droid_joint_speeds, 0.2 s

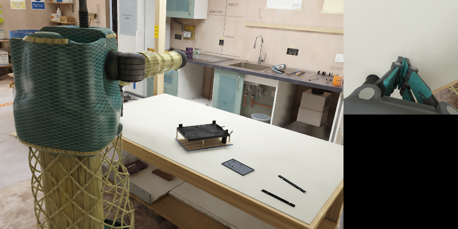R joints 88 14 65 98 84 65 -17, 657 114 51, 1 0 -100, -98 -22 -1, 0. Torso joints 735. Base. Camera -1231 -755 800, 91 23 -34, 26 -96 4

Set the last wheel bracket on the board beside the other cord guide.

[0.18, -0.18, -0.41, -0.09, 0.17, -0.39, 0.03, 1.00, 0.085, 0.000, 0.000, 0.00]
